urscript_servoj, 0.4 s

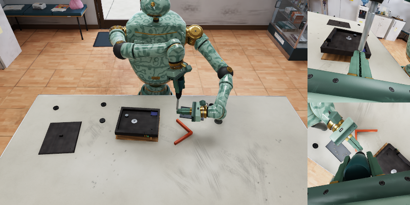R joints 113 -7 -79 64 125 -109 57, 541 122 293, 16 19 -97, 76 -65 0, 37. L joints 66 40 -65 67 -59 90 -124, 541 129 128, -18 -97 -16, -98 19 1, 2. Torso joints 245. Base. Camera 1406 -3 991, -74 -1 -68, -1 100 0
servoj([1.9663, -0.1224, -1.3779, 1.1107, 2.1781, -1.9039, 0.9967]) # right
rq_move(168) # right
servoj([1.1549, 0.6918, -1.1310, 1.1772, -1.0304, 1.5790, -2.1656]) # left
rq_move(251) # left
set_torso([0.245])
set_base([0.000, 0.000, 0.0000])

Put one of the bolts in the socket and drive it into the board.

servoj([1.9557, -0.1196, -1.3818, 1.1205, 2.1656, -1.8944, 0.9974]) # right
rq_move(255) # right
servoj([1.1516, 0.6926, -1.1282, 1.1779, -1.0265, 1.5809, -2.1697]) # left
rq_move(254) # left
set_base([0.000, 0.000, -0.0001])
